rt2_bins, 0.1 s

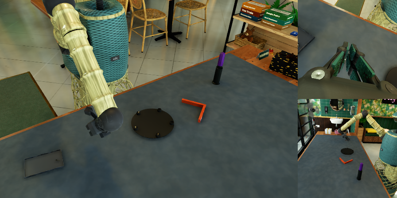R 673 -379 88, -68 -7 -73, -10 100 0, 6. Camera 1401 -633 830, -63 48 -61, 58 81 3

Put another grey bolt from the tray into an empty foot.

0 127 140 129 130 121 153 240
